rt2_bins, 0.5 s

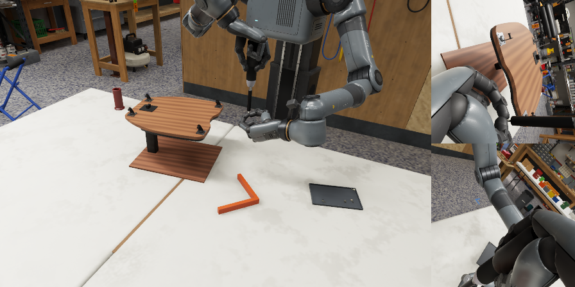R 485 159 1131, -5 9 -100, -60 80 10, 16, tips 9 30 122, 25 65 124, 6 60 123, -14 43 57. L 479 157 972, -50 -86 7, -70 45 55, 0, tips 18 -40 107, 24 -51 109, 6 -44 67, -13 -41 60. Base. Camera 1197 638 1406, -64 -55 -54, -66 75 2

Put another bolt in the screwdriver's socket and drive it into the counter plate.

0 128 128 128 128 128 128 250 128 128 128 128 128 128 128 128 128 128 128 128 128 128 122 128 128 128 255 128 129 129 128 128 128 128 128 130 128 129 129 128 128 128
